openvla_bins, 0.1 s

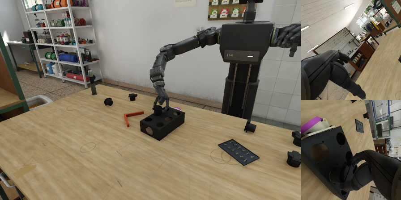R 51 45 1003, -38 91 13, 74 39 -55, 56, tips 13 5 105, 20 74 106, 6 74 105, -9 36 47, -19 35 43. L 467 -179 615, -43 87 22, 84 30 46, 81, tips 13 10 103, 18 -89 104, 3 -90 105, -11 -90 102, -24 -88 86. Base. Camera 577, -5 -91 -42

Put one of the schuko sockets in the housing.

127 128 128 127 129 127 130 128 128 128 128 128 128 128 128 128 128 128 128 128 128 128 128 128 128 128 128 128 255 128 128 128 128 128 128 128 128 128 128 128 128 128 128 128 128 128 128
